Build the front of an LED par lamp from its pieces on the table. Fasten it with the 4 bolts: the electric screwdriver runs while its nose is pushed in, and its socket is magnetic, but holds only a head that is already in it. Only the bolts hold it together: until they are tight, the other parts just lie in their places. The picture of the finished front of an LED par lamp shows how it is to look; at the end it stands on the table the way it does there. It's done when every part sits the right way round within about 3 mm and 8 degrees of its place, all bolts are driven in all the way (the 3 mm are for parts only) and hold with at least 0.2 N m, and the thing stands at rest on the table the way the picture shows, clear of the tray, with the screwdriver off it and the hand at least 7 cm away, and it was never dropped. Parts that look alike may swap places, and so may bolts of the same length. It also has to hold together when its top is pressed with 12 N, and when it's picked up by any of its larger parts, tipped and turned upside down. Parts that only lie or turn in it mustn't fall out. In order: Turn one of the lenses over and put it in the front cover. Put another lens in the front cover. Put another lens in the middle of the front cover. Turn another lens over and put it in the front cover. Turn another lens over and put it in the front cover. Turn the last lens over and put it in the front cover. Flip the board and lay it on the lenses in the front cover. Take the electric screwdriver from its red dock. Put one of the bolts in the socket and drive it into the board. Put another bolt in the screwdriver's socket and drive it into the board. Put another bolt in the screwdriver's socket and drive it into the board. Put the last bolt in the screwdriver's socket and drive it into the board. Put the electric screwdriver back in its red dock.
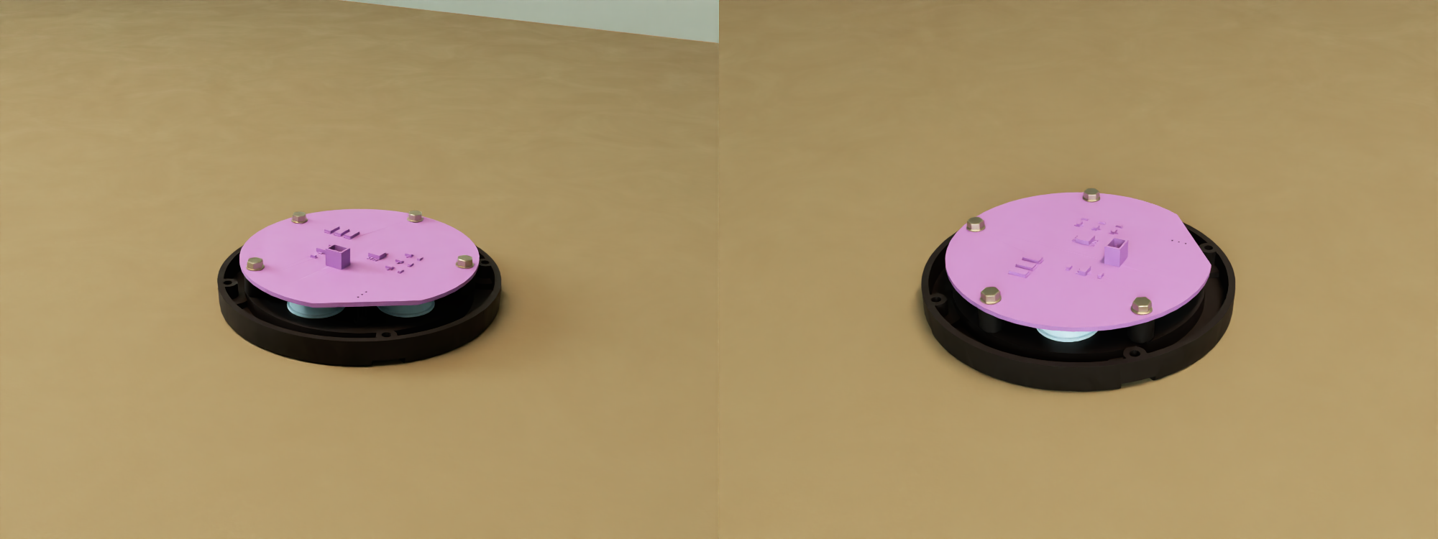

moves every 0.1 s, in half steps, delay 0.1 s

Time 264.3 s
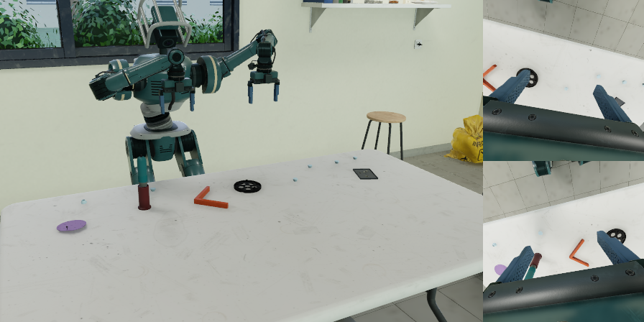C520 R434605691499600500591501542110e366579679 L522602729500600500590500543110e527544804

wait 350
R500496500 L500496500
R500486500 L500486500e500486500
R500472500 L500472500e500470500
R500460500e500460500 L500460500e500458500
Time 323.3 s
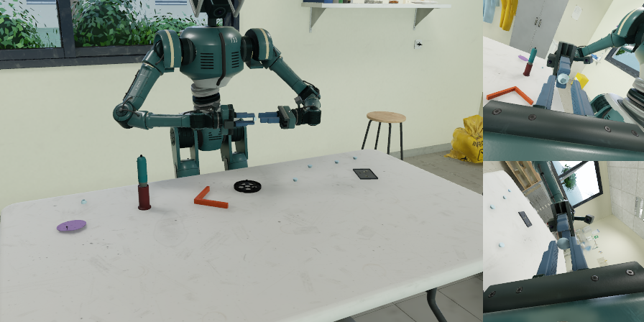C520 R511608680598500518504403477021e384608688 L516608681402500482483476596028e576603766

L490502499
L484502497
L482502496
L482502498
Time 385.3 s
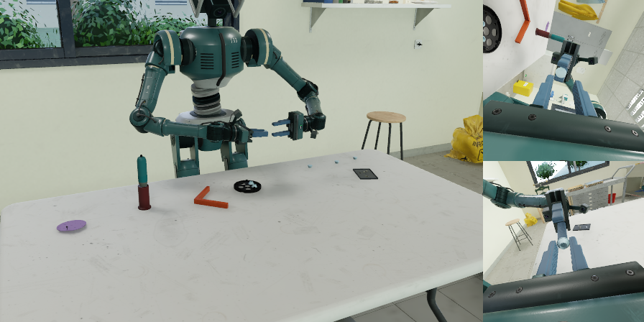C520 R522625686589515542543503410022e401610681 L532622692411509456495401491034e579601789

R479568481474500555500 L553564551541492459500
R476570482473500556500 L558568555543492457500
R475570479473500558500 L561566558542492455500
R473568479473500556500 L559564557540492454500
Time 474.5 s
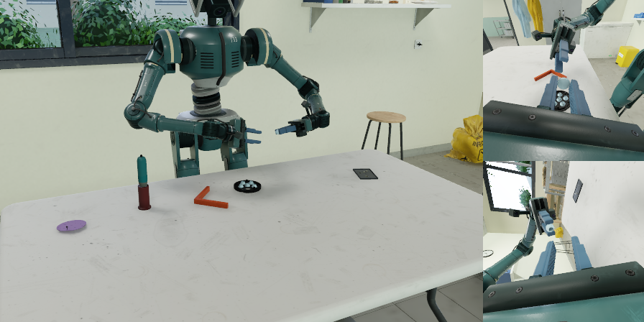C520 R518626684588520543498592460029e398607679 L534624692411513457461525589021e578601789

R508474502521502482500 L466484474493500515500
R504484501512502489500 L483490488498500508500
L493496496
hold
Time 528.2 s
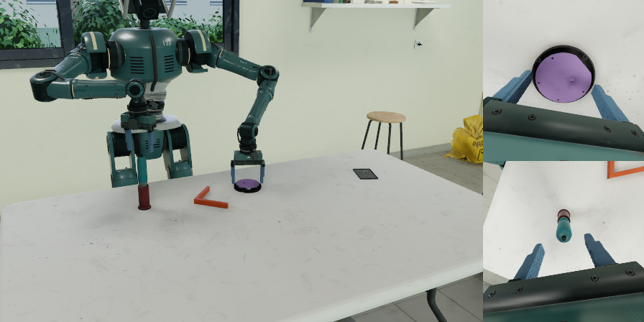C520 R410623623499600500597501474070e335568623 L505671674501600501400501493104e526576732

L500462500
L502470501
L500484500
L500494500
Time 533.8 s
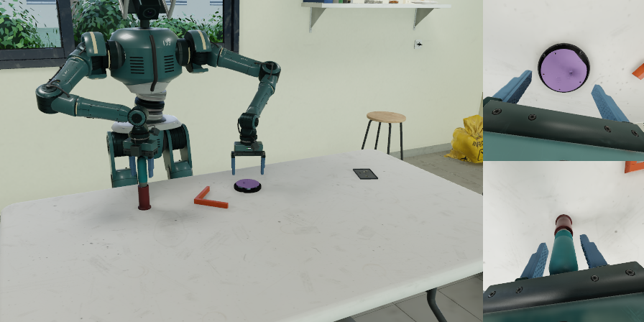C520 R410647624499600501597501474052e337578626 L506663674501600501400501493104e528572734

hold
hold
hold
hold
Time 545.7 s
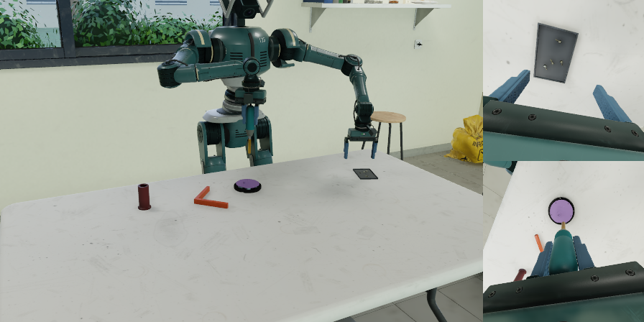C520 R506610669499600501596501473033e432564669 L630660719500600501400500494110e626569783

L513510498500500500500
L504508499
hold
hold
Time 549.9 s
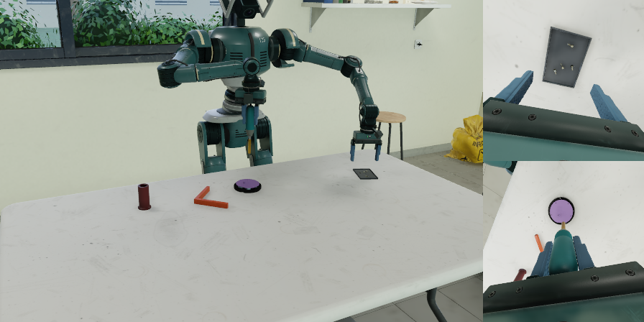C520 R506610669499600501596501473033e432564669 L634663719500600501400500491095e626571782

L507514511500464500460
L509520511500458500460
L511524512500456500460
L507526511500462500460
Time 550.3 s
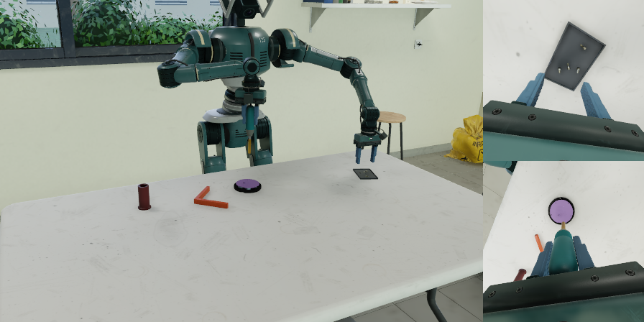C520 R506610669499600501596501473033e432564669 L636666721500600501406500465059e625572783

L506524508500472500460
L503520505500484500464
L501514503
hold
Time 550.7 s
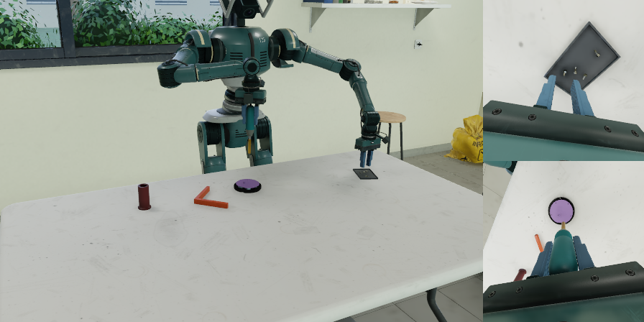C520 R506610669499600501596501473033e432564669 L637671722500600501414500449023e624574783

L498502499500500500500
hold
hold
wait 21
L501504503
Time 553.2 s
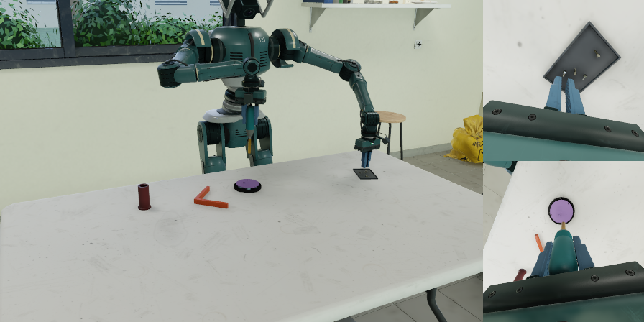C520 R506610669499600501596501473033e432564669 L637672722500600501414500449009e624575782

L501510503
L500518500
L500522500
L499520502
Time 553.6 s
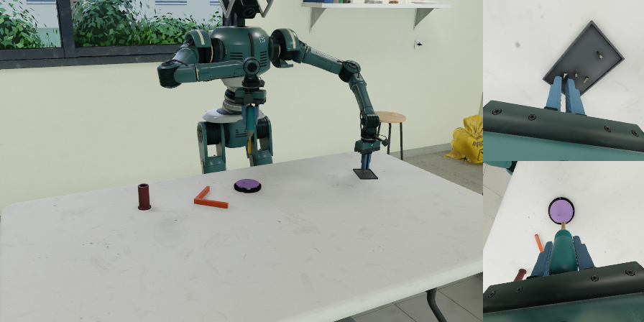C520 R506610669499600501596501473033e432564669 L637674723500600501414500449009e624576782

L502512501
L500506500
hold
hold
hold
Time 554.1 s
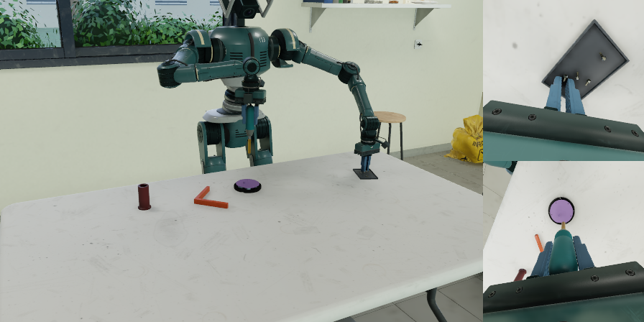C520 R506610669499600501596501473033e432564669 L637676723500600501414500448009e623577781

hold
hold
L500504500500500500491
hold
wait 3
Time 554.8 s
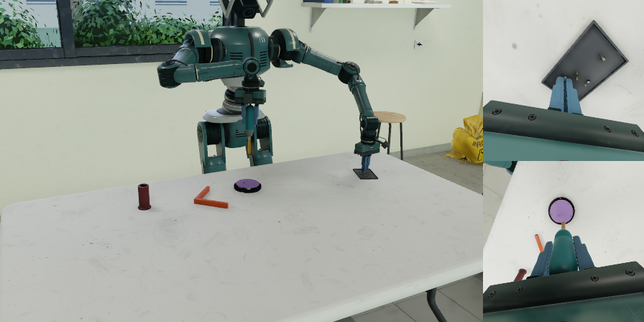C520 R506610669499600501596501473033e432564669 L637676722500600500414500448002e623577781

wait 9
L499500502
L499494502
L497486501501502503500
L490474497499506504500
L477468488496512507500
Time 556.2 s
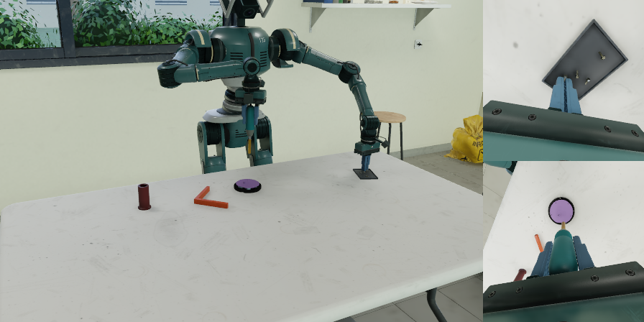C520 R506610669499600501596501473033e432564669 L637675723499600501414500449002e624577781

L454470479491522514500
L434478470489532522500
L417488464485540527500
L405494463482546530500
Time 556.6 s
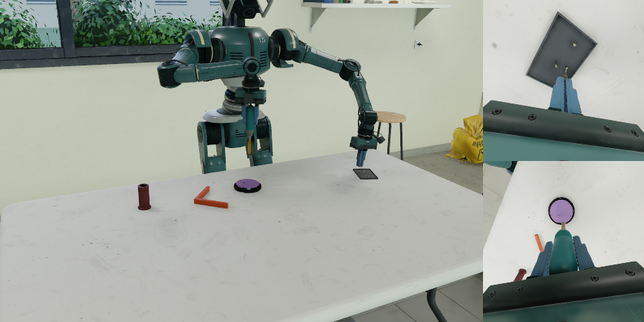C520 R506610669499600501596501473033e432564669 L628669719489599496408489463002e624575783

L401496461479548531500
L403496462476546530500
L401498461472544529500
L399496463470544528500
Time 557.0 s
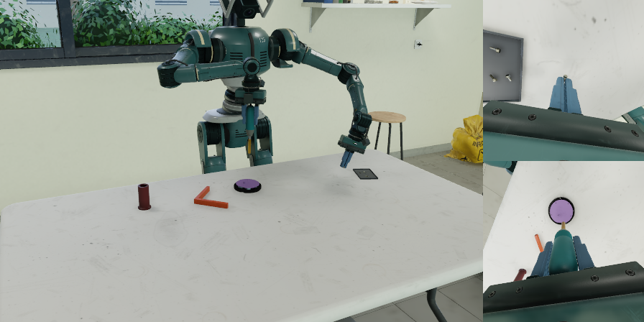C520 R506610669499600501596501473033e432564669 L607668710465593489406465500002e623579780

L401492461468542527500
R502500501 L406490459464540526500
R511504504 L407488461460538525500
R525510506 L409488464458536524500
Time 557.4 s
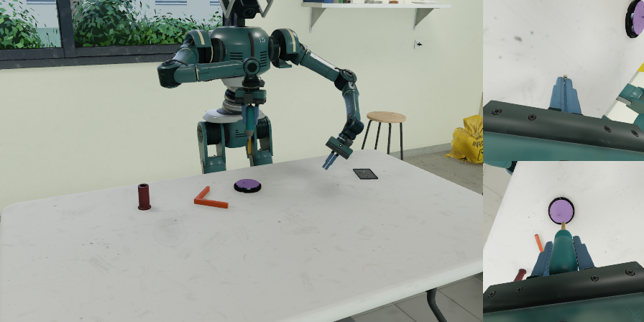C520 R506610669499600501596501473033e432564669 L586667702443580483421452538002e618587777

R544518512 L407488463456534524500
R560526515 L405490463455532523500
R572530517498498499500 L403492462453530522500
R574532518 L404492460451526522500
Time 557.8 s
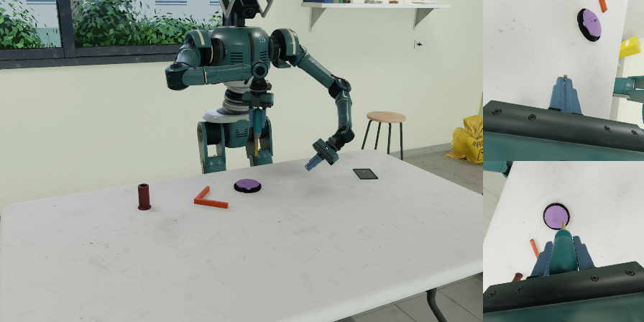C520 R513614671499600501596501473033e441566668 L568665695427564478441456567002e611596772

R563532519 L409492458451522522500
R549532518 L411490458449520521500
R530524516 L415490464452518518500
R516516516 L429490473460514514500
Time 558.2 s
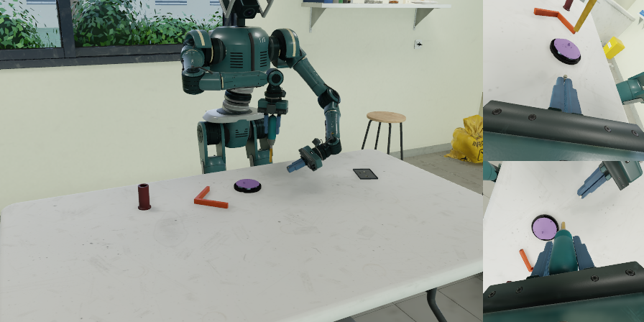C520 R529622676499600500597501474033e455570669 L545663685411538473464480591002e598608766

R507510511 L451492482471510512500
R504506506 L473496491483506507500
L489498496
hold
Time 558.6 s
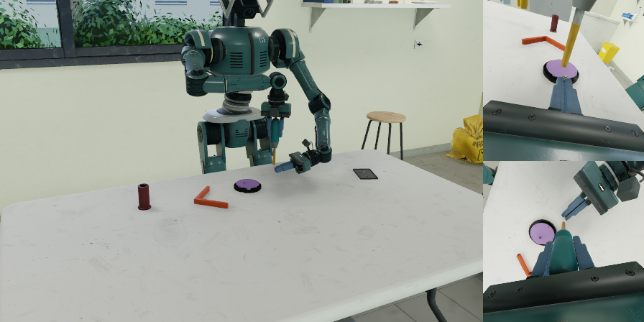C520 R531625678499600500597501474033e457572670 L534661680407524474473499596002e588612760

hold
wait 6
R499498502
hold
hold
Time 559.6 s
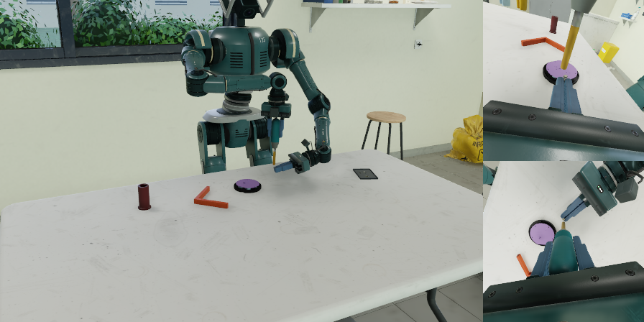C520 R531625678499600500597501474033e457572670 L533661680406524474473499596002e588612760

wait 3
R502500501
R503502503
R504504508
R504504508
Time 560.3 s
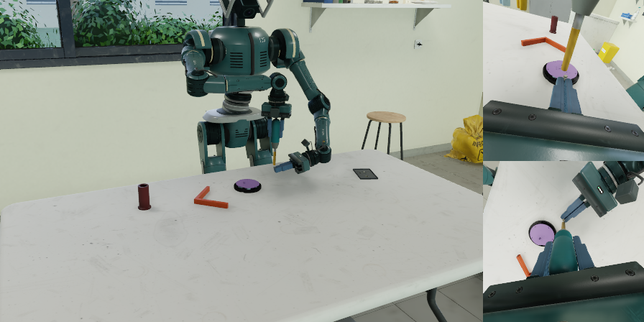C520 R532626678499600500597501474033e458572670 L533661680406524474473499596002e588612760

R503504505
R501502503
R501500503
hold
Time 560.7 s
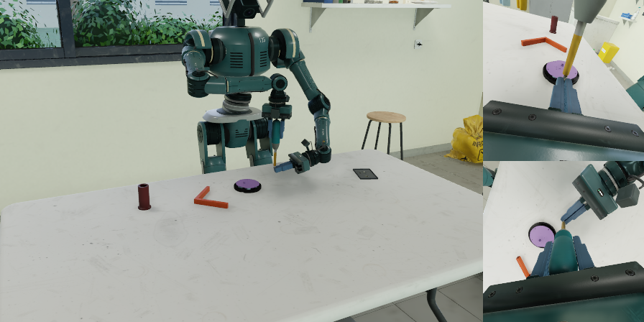C520 R532627679499600500597501474033e458573670 L533661680406524474473499596002e588612760

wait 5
R500500500
R500502500
R500504500
R500504500
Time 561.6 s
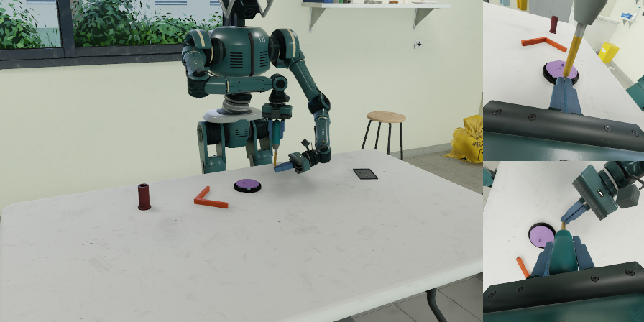C520 R532627680499600500597501474033e458573670 L533661680406524474473499596002e588612760

R500502500500512500500
R500502500500528500500
R500500500500536500500
R500500500500536500500
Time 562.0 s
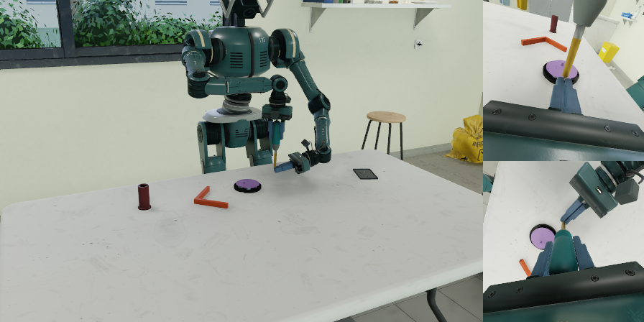C520 R532628679499600500595501468033e459573671 L534662680407524474473499596002e588612760

R499500502500536500500
R499500502501536498500
R500500500501536498500
R500500500500538500500
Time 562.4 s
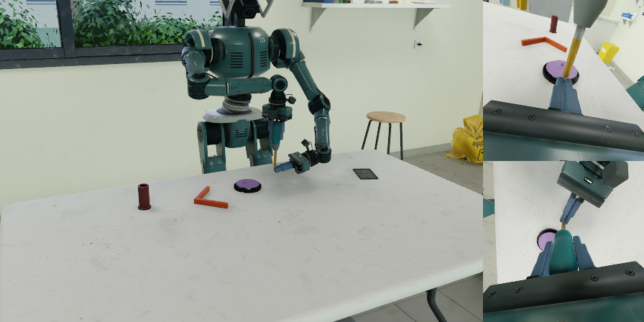C520 R532628680500600501580501441033e458575671 L534661680407524474473499596002e588612760

R502500501500538500500
R500498500500536500500
R500498500500536500500
R500498500498536499500
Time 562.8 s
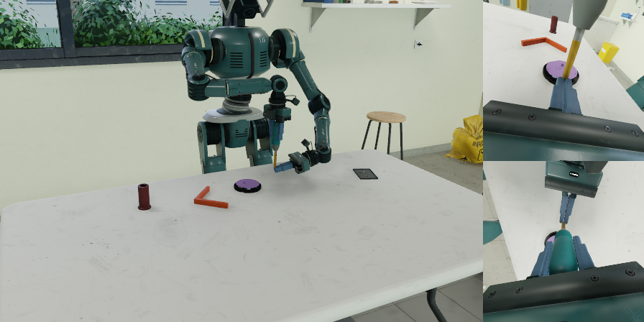C520 R532628680500600501561501421033e458576671 L534661680406524474473499596001e588612760

R500498500498536499500
R501498498500536500500
R501500498500538500500
R500500500498538499500
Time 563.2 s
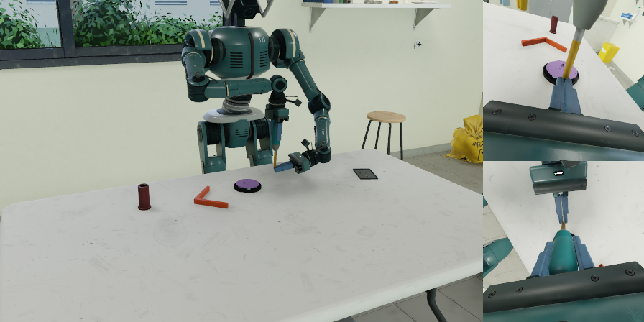C520 R532628680500600501537501407033e458577672 L533661680406524474473499596002e588612760

R500500500498536499500
R501500498498534499500
R501500498498524499500
hold
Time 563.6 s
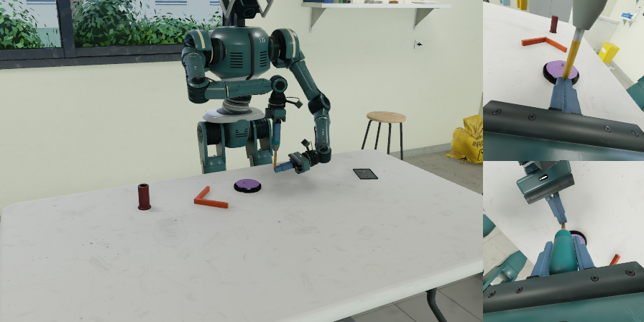C520 R532628680500600501510501401033e458579672 L534661680407524474473499596001e588612760

hold
R500498500498500499500
hold
Re501474492
hold
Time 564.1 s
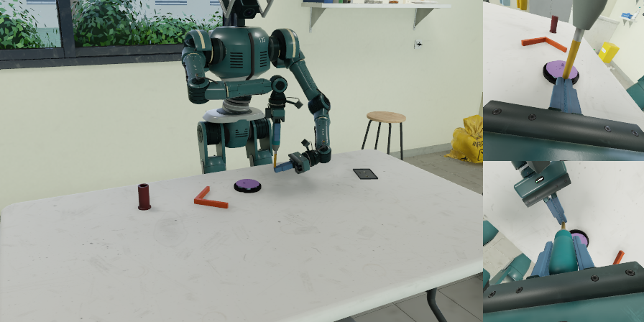C520 R532628680500600501505501400033e458579673 L533661680407524474473499596002e588612760

hold
hold
hold
hold
L500498500500500500514
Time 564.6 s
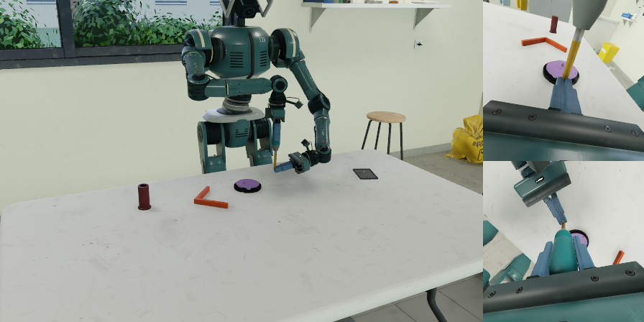C520 R532628680500600501505501400033e458576671 L533661680407524474473499596002e588612760

L500500500500500500508
hold
hold
R500498500
R498496499500492500500
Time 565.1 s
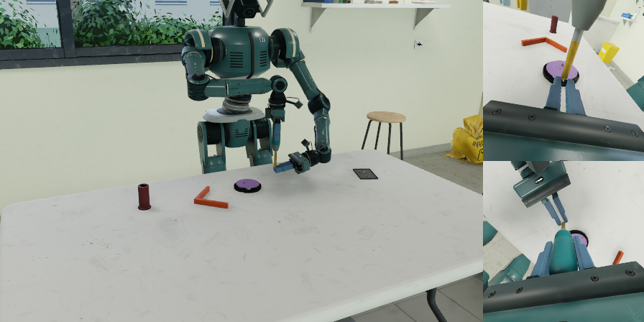C520 R533628680500600500505500400033e458576671 L533661680407524474473499596009e588612760

R496492499500478500500 L499500502500500500514
R489490494500468500500 L496500501
R480490489500466500500 L490502499501500496500
R468496477500466500500 L477506494501500492500
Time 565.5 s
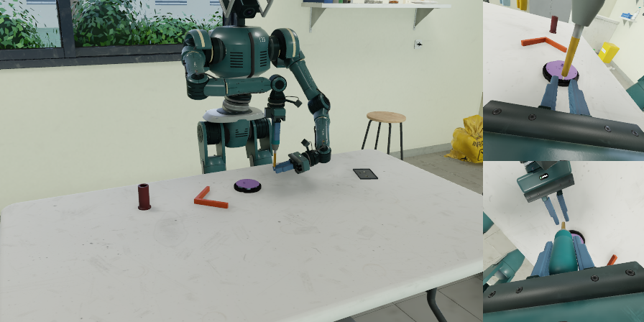C520 R531627680500600500519500402033e457575671 L533661680407524474473499596023e588612760

R455506464500468500500 L463508492502500486500
R443516454500468500500 L449510490506500483500
R435524449500466500500 L441512487505500478500
R440530451500466500500 L439514488506500477500
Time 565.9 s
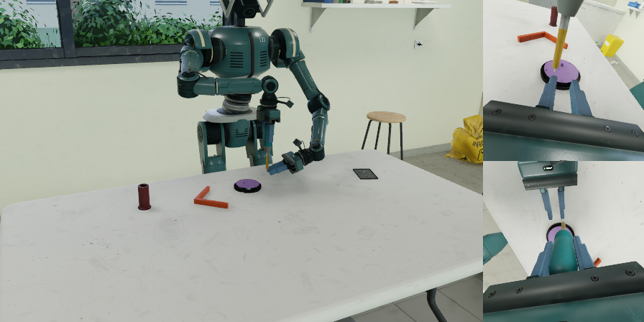C520 R522629672500600500543500410033e447573670 L526663679409533474473499596023e587612759

R452532459499466502500 L443514488505500478500
R469530473499468502500 L453516491505500485500
R483526486500468500500 L466518493503500490500
R494520494500466500500 L474522496
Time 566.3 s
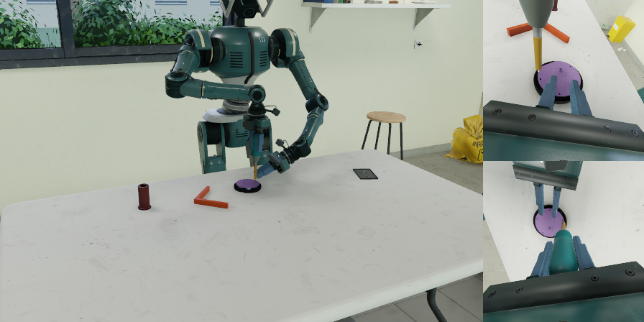C520 R512636664500600500564500423033e438573670 L514666676415547476473500596023e584610754

R498512499500466500500 L485524495
R500506500500468500500 L490522497
R500502500500468500500 L494518498
R502498501500468500500 L498514499
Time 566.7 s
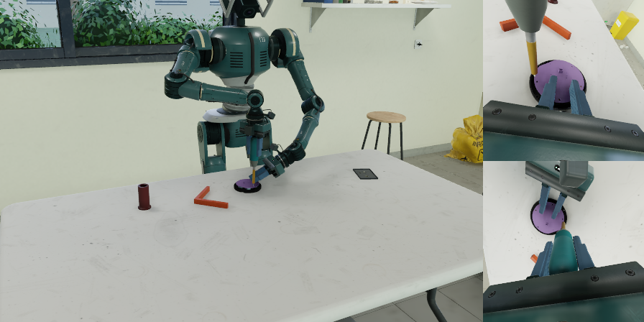C520 R511639663500600500581500442033e437574671 L509671675416549476473500596023e579611751

R502498501500466500500 L501516503
R500498500500466500500
R498498499500468500500
R498498499500476500500
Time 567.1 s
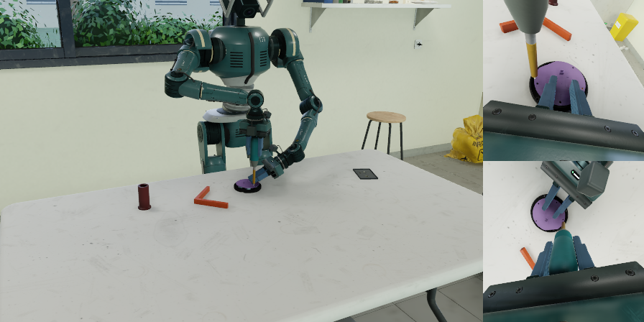C520 R511639663500600500593500464033e437573670 L509671674415547476473500596023e577612751

L504516506
hold
hold
hold
Le494510506
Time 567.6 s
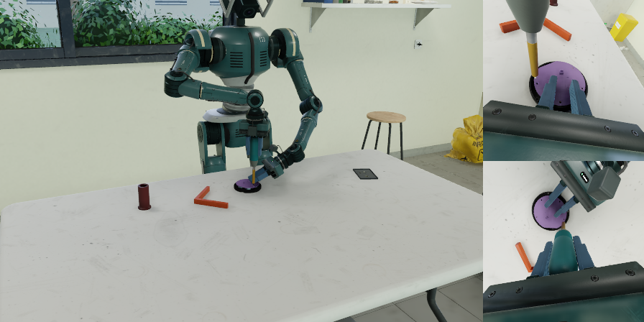C520 R510639663500600500597500474033e437573670 L509671674415547476473500596023e577612751

hold
hold
R501498498
hold
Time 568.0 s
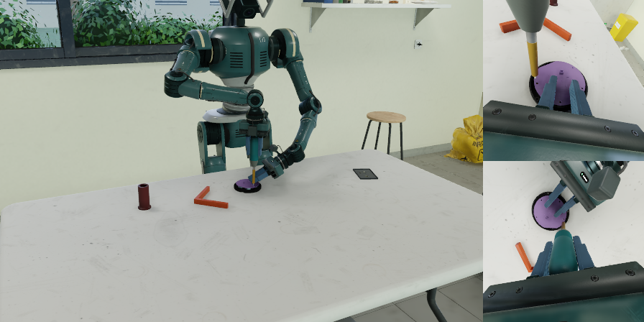C520 R511639663500600500597500474033e437573670 L509671675415547476473500596023e576613752

R502500501
R503504503
R504506506
R504504506
R503502505
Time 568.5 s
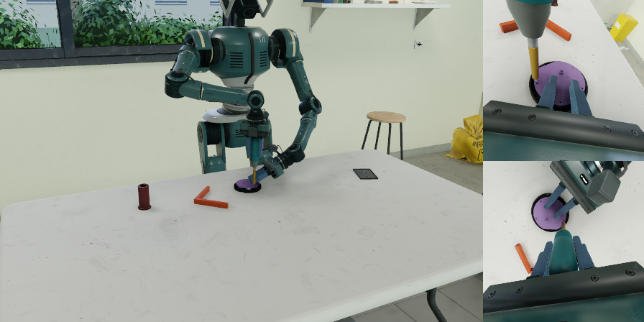C520 R511640664500600500597500474033e438573670 L509671675415547476473500596023e576613752

R501502503
R500504500
R501504498
R500504500
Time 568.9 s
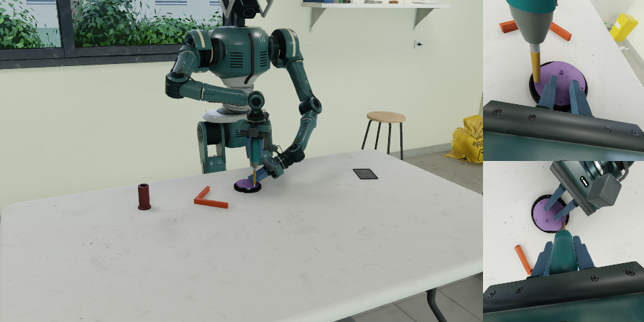C520 R511641664500600500597500474033e438574670 L509671675415547476473500596023e576613752

R500506500
R500508500
hold
hold
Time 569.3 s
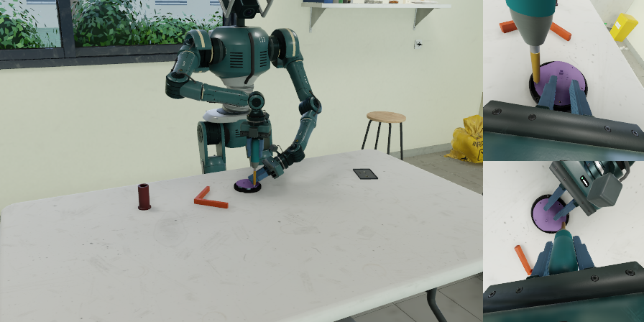C520 R512641664500600500597500474033e438574670 L509671675415547476473500596023e576613752

hold
hold
hold
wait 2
R501502498
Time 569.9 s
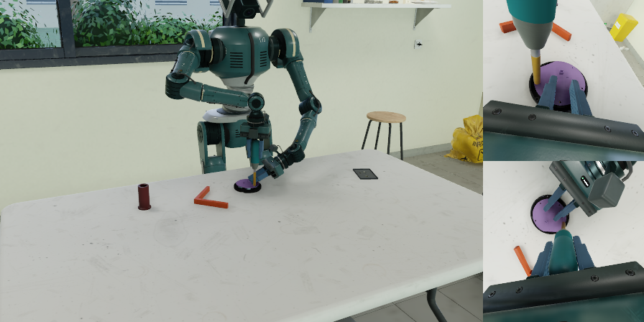C520 R511642664500600500597500474033e438575671 L509671675415547476473500596023e576613752

R501504498
R501508498
R501510498
R498512499
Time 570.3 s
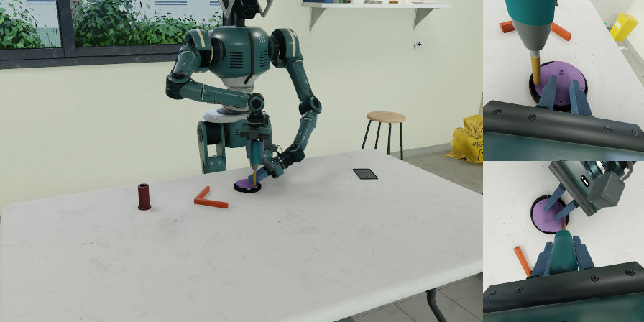C520 R512643664500600500597500474033e438575671 L509671675415547476473500596023e576613752

hold
hold
hold
R501510498
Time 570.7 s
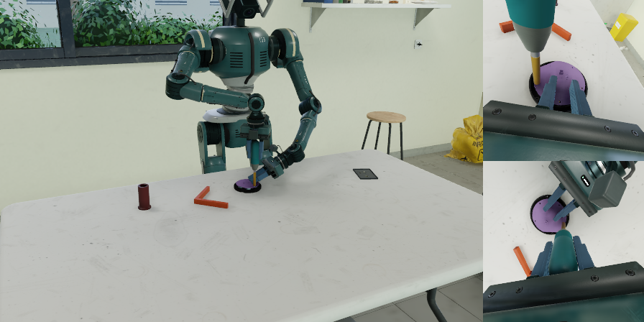C520 R512643664500600500597500474033e438575671 L509671675415547476473500596023e576613752

hold
hold
hold
hold
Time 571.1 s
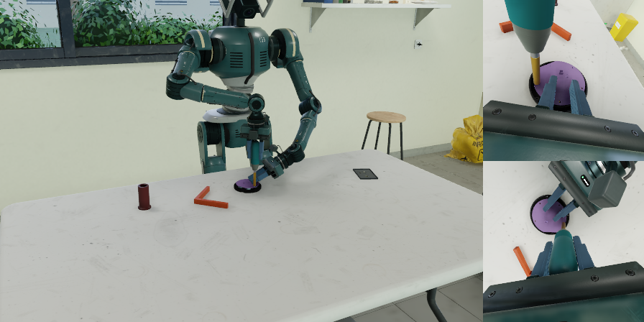C520 R512643664499600500597501474033e439575671 L509671675415547476473500596023e576613752

hold
hold
hold
hold
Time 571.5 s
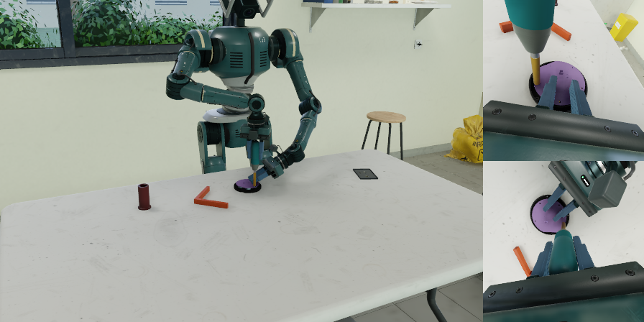C520 R512643664499600500597501474033e439575671 L509671675415547476473500596023e576613752

R498510499
hold
hold
hold
